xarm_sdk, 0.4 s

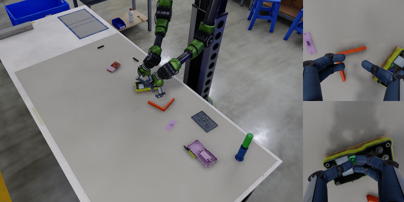R 488 40 793, -7 -3 -100, -75 66 4, 1, tips 0 -10 130, 12 11 131, -12 6 130. L 544 235 866, 18 3 -98, -1 -100 -3, 34, tips 0 26 130, 12 -25 130, -12 -25 131. Base. Camera 1230 1131 1995, -41 -56 -73, -81 59 0
right.set_servo_cartesian([487.6, 39.9, 793.4, 177.8, -4.0, -131.1])
right.set_gripper_position(10)
right.move_thumb(0.0, -10.0, 129.7)
right.move_index(11.5, 11.4, 130.6)
right.move_middle(-11.5, 5.7, 129.6)
left.set_servo_cartesian([543.9, 235.1, 865.7, -178.0, -10.1, -0.8])
left.set_gripper_position(232)
left.move_thumb(0.0, 26.1, 129.6)
left.move_index(11.5, -25.3, 130.4)
left.move_middle(-11.5, -25.4, 130.5)
base.move(0.0, 0.0, 0.0)

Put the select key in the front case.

right.set_servo_cartesian([489.8, 39.4, 780.2, 177.3, -3.5, -132.2])
right.set_gripper_position(0)
right.move_thumb(0.0, -7.9, 127.6)
right.move_index(11.5, 7.1, 128.4)
right.move_middle(-11.5, 5.6, 129.6)
left.set_servo_cartesian([544.0, 235.0, 865.7, -178.0, -10.1, -0.8])
left.set_gripper_position(230)
left.move_index(11.5, -25.4, 130.3)
left.move_middle(-11.5, -25.5, 130.4)
base.move(0.0, 0.1, 0.0)
